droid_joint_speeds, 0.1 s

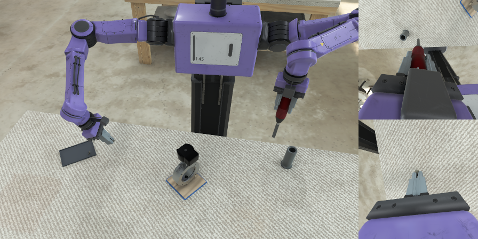R joints 123 78 37 95 -34 -85 119, 433 -400 129, -12 40 -91, 99 2 -12, 3. L joints 151 64 46 127 -29 -106 68, 384 246 327, 0 -1 -100, -30 -95 1, 35. Torso joints 762. Camera 1136 -5 1008, -69 -10 -72, -12 99 -3

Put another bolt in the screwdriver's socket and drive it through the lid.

[-0.05, -0.09, 0.08, 0.26, 0.50, 0.21, -0.20, 1.00, 0.02, -0.77, 0.25, -0.34, 0.44, 0.24, 0.25, 1.00, 0.000]
